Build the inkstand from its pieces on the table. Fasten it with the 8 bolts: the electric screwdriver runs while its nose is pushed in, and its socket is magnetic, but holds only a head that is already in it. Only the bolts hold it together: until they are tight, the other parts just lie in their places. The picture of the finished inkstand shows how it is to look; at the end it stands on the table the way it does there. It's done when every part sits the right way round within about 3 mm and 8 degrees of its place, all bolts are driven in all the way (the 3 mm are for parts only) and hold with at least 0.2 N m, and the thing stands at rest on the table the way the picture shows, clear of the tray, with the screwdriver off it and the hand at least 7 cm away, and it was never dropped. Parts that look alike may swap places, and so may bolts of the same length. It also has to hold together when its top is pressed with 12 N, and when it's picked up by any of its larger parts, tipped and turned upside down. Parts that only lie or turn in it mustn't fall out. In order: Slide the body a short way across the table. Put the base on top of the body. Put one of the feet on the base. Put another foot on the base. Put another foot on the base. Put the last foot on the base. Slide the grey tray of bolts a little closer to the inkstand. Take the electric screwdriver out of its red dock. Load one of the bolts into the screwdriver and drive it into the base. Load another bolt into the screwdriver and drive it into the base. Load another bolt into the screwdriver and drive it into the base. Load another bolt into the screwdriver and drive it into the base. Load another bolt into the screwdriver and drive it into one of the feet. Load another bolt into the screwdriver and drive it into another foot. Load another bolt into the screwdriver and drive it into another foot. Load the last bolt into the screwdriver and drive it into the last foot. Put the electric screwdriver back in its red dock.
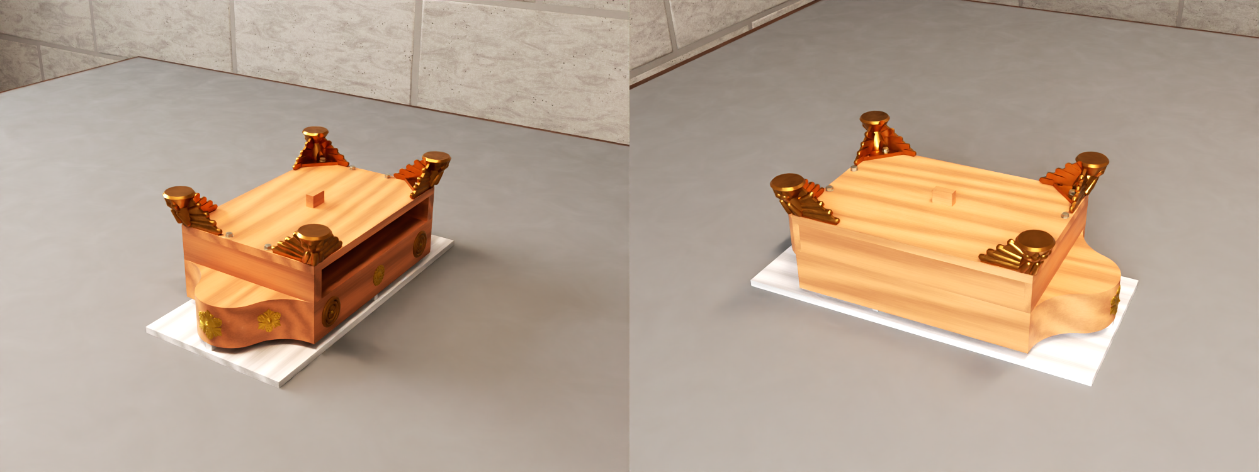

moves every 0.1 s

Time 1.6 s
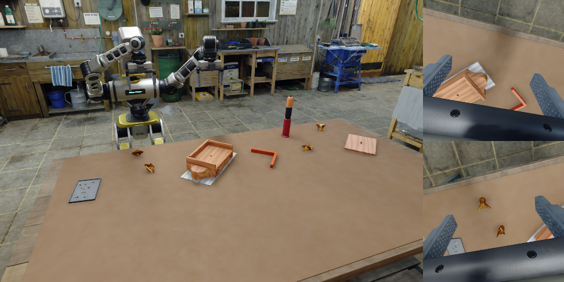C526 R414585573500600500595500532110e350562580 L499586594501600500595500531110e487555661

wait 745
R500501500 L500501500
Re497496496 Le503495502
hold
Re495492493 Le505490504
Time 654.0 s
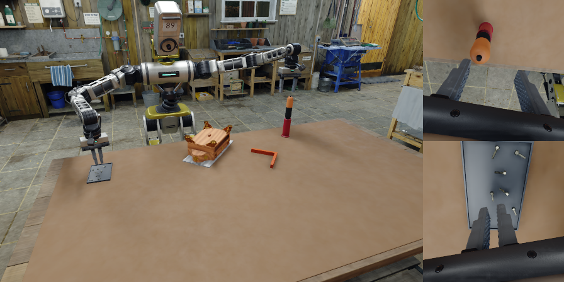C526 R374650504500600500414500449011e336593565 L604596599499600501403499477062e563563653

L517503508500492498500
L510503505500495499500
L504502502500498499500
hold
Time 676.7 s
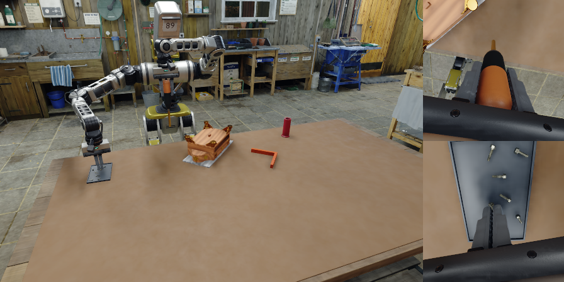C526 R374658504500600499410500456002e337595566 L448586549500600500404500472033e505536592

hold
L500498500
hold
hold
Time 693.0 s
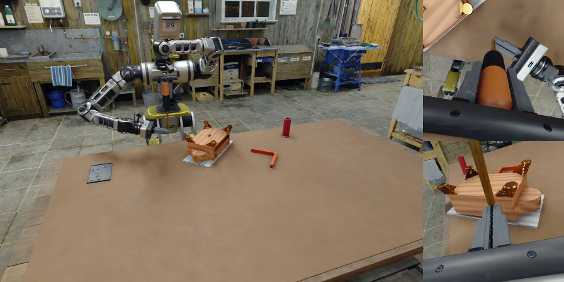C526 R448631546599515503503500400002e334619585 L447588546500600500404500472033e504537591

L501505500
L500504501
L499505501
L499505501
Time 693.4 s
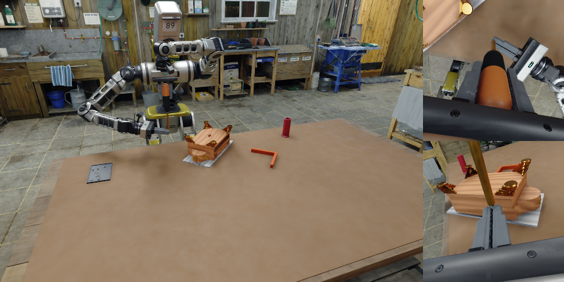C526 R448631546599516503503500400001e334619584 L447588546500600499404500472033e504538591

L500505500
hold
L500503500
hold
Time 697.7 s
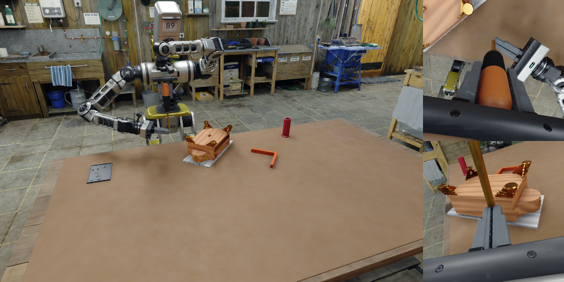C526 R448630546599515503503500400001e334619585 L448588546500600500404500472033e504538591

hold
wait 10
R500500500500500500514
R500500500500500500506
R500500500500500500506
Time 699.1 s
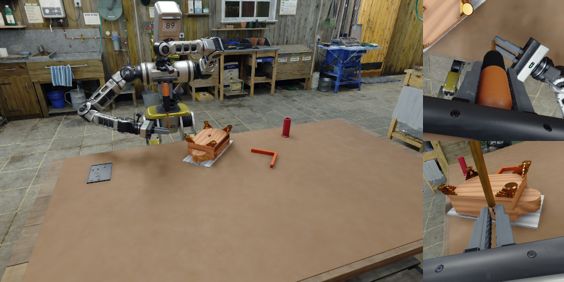C526 R448630546599515503503500400008e334619585 L448588546500600499404500472033e504538591

hold
R500500500500500500503
R499501501
R497501501
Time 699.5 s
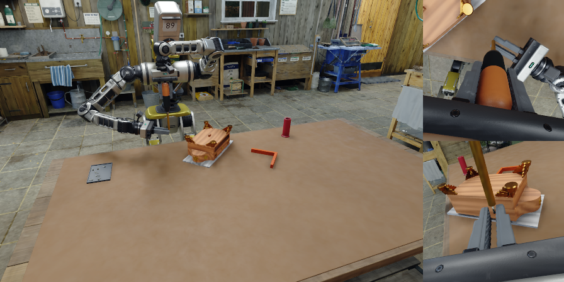C526 R448631546599515503503500400009e334619585 L448588546500600499404500472033e504538591

R493500500501500501500 L500497501
R489500499502500501500 L501494501
R484502496506501503500 L504492503
R480504492511503506500 L510491505
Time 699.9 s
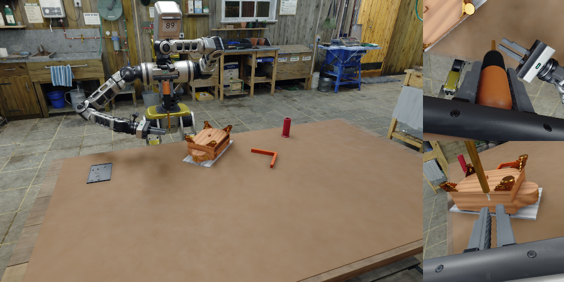C526 R442631545598518502501506400009e331616586 L449586547500600499404500472033e505537592

R478506487517505509500 L521492509e518493511
R476508484522506512500 L531494512
R475510482527509515500 L540496517
R474510480530512517505 L545497520
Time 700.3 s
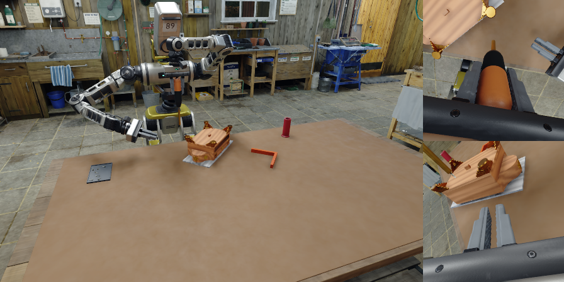C526 R432635538593536501486539409010e326606583 L463584552500600499404500472033e516535598

R473510479531514518500 L547498521
R473510478531516518496 L547498521
R473511477530519518500 L548498521
R473511476529521518500 L548499520e535506531
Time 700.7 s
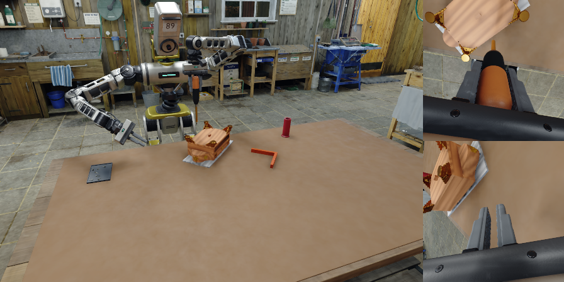C526 R420639528581559500452566442010e325598579 L484584561500600499404500472033e534537609

R474509476528522518500 L548499520
R474508477526524518500 L547498520
R473507477524526518500 L546499519
R472506477522527517504 L542502518
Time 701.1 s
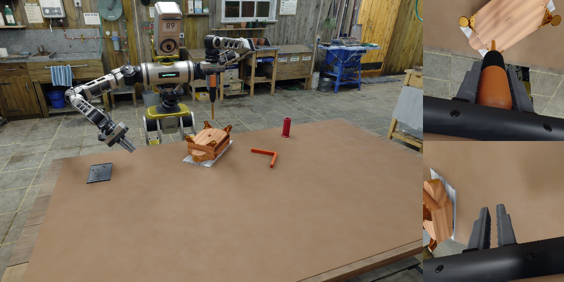C526 R408643518563578500423563491010e327594574 L504584570500600499404500472033e548542623

R472506477521529517500 L533506513
R472507477519530518500 L524511508
R473508478517531518497e512492486 L513516504e507507509
R472508479515533517500 L505519501
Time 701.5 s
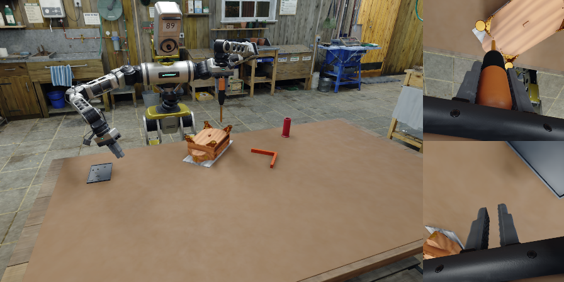C526 R396646508541591500417537543011e332591568 L513590573500600499404500472033e554547631

R471508478512534517500 L501516501
R471509477510534518500 L500511500
R473508477508533517500
R475506478506532516500
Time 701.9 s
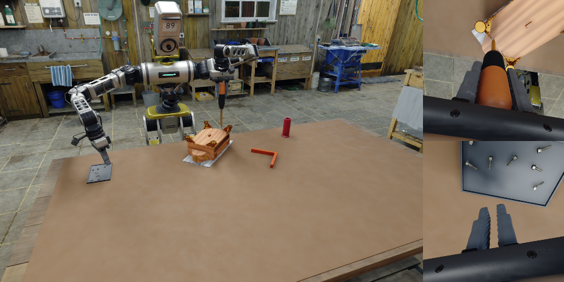C526 R385649500519598499439513578011e339590563 L513594573500600499404500472033e555549631

R478505482504528514500
R482503486502522511500
R488502490501516508500
R492501494500510506500
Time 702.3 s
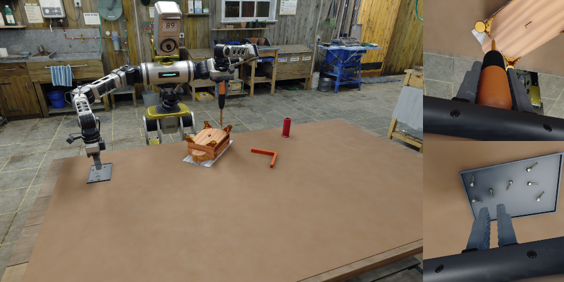C526 R378650493503600500468501595011e345589558 L513594573500600499404500472033e555549631

R496501497500505503500
R499500499
hold
hold
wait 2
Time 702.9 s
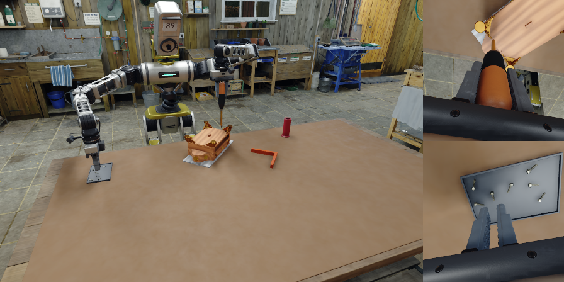C526 R377651493500600500473500596011e346589558 L513594573500600499404500472033e555549631

hold
hold
hold
hold
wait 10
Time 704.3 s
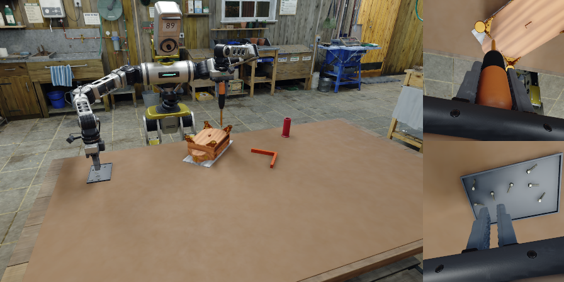C526 R377651493500600500473500596011e346589558 L513594573500600499404500472033e555549631

hold
hold
hold
hold
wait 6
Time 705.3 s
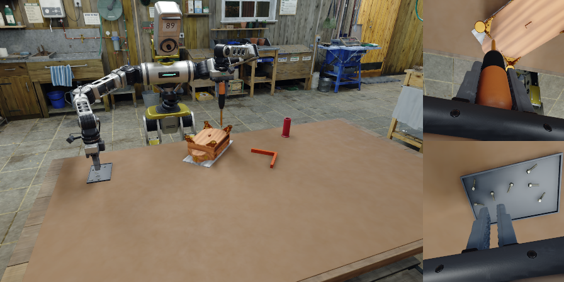C526 R377651493500600500473500596011e346589558 L513594573500600499404500472033e555549631

hold
hold
hold
hold
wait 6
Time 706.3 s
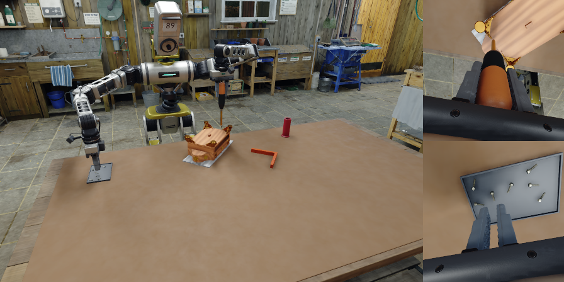C526 R377651493500600500473500596011e346589558 L513594573500600499404500472033e555549631

hold
hold
hold
hold
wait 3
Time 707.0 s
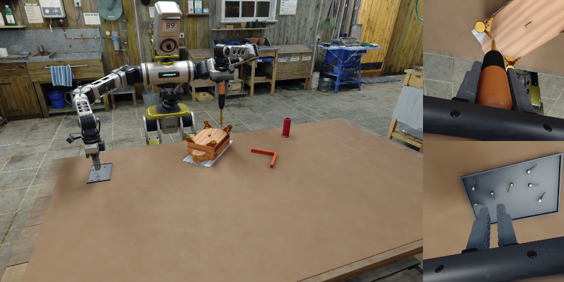C526 R377651493500600500473500596011e346589558 L513594573500600499404500472033e555549631

hold
hold
hold
hold
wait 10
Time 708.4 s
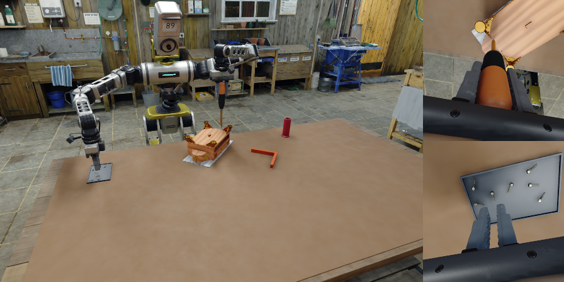C526 R377651493500600500473500596011e346589558 L513594573500600499404500472033e555549631

hold
hold
hold
hold
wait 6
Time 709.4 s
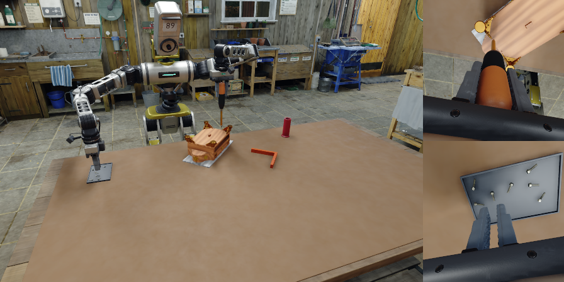C526 R377651493500600500473500596011e346589558 L513594573500600499404500472033e555549631

hold
hold
hold
hold
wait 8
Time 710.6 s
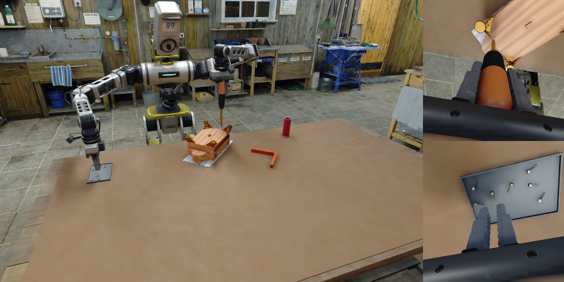C526 R377651493500600500473500596011e346589558 L513594573500600499404500472033e555549631

hold
hold
hold
hold
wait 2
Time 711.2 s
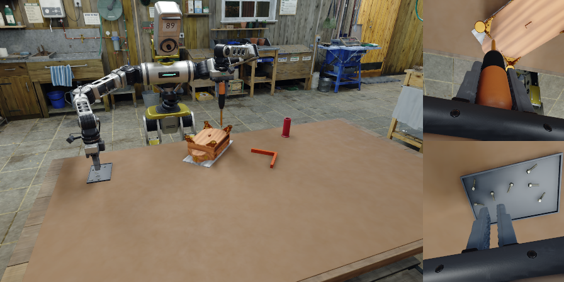C526 R377651493500600500473500596011e346589558 L513594573500600499404500472033e555549631

hold
hold
hold
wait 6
R500502500 L500500500
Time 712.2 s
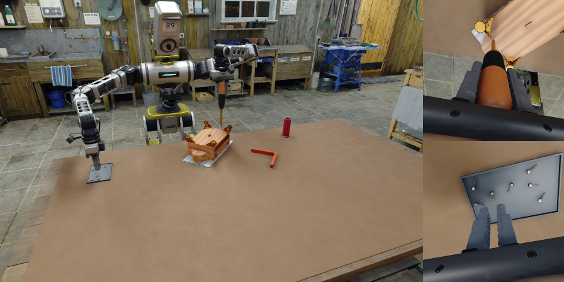C526 R377651493500600500473500596011e346589558 L513594573500600499404500472033e555549631

R500506500 L500501500
R500511501500500500503 L500503500
R500516501500500500503 L499505500
R499517501500500500495 L499505500
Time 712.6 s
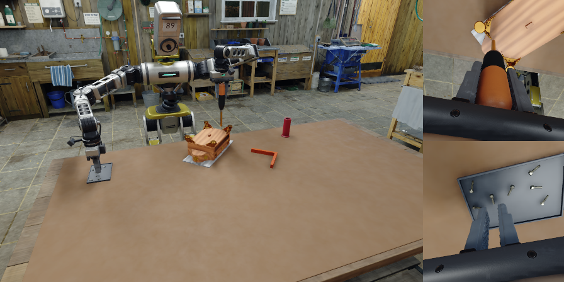C526 R377655493500600500473500596014e346591558 L513596573500600499404500472033e555549631

R500515500 L500504500
R500511501 L500503501
R500507501 L499503501
R500504500 L499502500
